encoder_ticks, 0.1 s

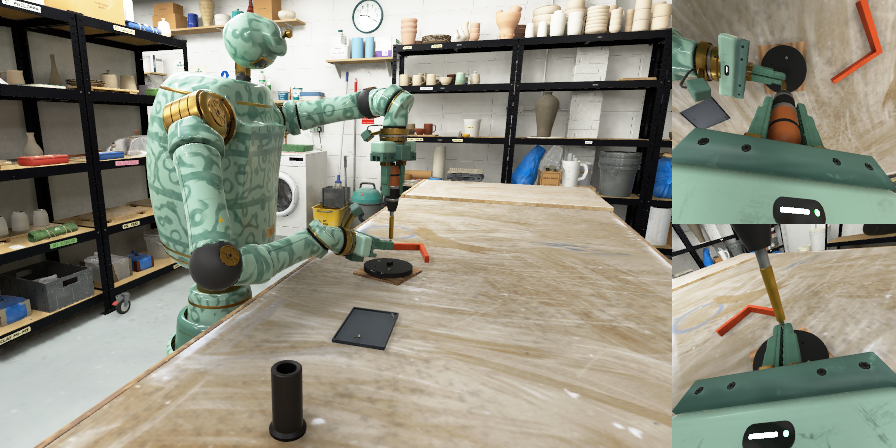R joints 31 35 -65 117 -17 -33 -111, 470 -5 79, 72 66 -22, 67 -74 0, 2. L joints 112 12 -96 92 134 -104 66, 477 3 220, 0 0 -100, 71 71 0, 32. Torso joints 267. Base. Camera 535 -1092 385, -18 96 -23, 98 18 0
2400,2451,1312,3378,1851,1672,788,2,3322,2189,953,3093,3567,868,2798,32,267,0,0,2048

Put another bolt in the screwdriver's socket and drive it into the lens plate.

2399,2451,1312,3378,1851,1672,788,0,3316,2189,951,3096,3560,873,2799,22,267,0,0,2048
